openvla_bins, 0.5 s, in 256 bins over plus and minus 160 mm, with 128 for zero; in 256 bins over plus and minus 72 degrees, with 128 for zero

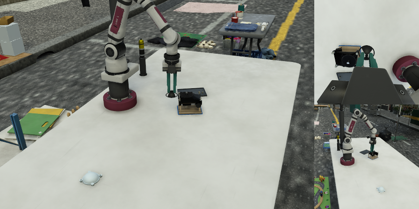R 67 -66 1471, 2 89 46, -100 -2 7, 14. Camera 1535, -4 -88 -47

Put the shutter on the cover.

177 108 154 128 125 126 0
